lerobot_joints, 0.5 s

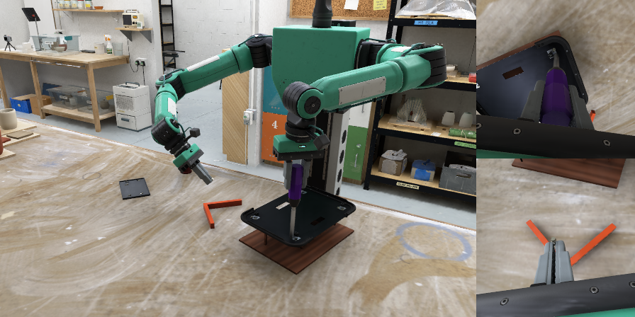R joints 63 43 -78 83 -66 66 -77, 609 -149 107, -16 67 -73, 97 24 1, 2. L joints 97 27 -105 65 -77 82 79, 738 201 239, -3 -3 -100, 67 -74 0, 29. Torso joints 658. Base. Camera 1539 510 650, -80 -47 -38, -51 86 1
{"right_j1.pos": 63.1, "right_j2.pos": 42.8, "right_j3.pos": -77.8, "right_j4.pos": 83.4, "right_j5.pos": -66.3, "right_j6.pos": 65.7, "right_j7.pos": -76.8, "right_grip.pos": 2, "left_j1.pos": 97.0, "left_j2.pos": 26.5, "left_j3.pos": -105.0, "left_j4.pos": 64.9, "left_j5.pos": -76.6, "left_j6.pos": 82.2, "left_j7.pos": 78.6, "left_grip.pos": 26, "t1.pos": 657.8, "forward.pos": 0.0, "left.pos": 0.0, "turn_left.pos": 0.0}

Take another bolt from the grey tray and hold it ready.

{"right_j1.pos": 54.3, "right_j2.pos": 39.4, "right_j3.pos": -70.9, "right_j4.pos": 86.9, "right_j5.pos": -59.2, "right_j6.pos": 49.6, "right_j7.pos": -72.7, "right_grip.pos": 3, "left_j1.pos": 96.8, "left_j2.pos": 26.6, "left_j3.pos": -105.1, "left_j4.pos": 65.0, "left_j5.pos": -76.7, "left_j6.pos": 81.9, "left_j7.pos": 78.6, "left_grip.pos": 0, "t1.pos": 657.5, "forward.pos": 0.0, "left.pos": 0.1, "turn_left.pos": 0.0}
